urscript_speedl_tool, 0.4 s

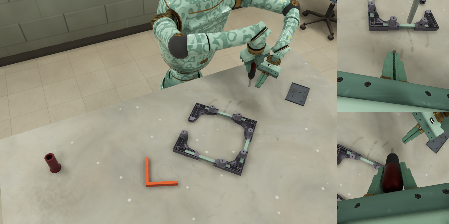R 365 804 961, 16 96 22, 93 -22 31, 32. L 448 985 1042, -52 61 -60, -76 0 65, 2. Base. Camera 1086, 0 75 66, 100 0 0

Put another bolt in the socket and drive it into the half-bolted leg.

speedl(in_tool([-0.015, 0.040, 0.041, -0.31, 0.11, -0.01]), a=5) # right
rq_move(255) # right
speedl(in_tool([0.000, 0.002, 0.004, 0.00, 0.00, 0.00]), a=5) # left
rq_move(255) # left
set_base([0.000, 0.000, 0.000])
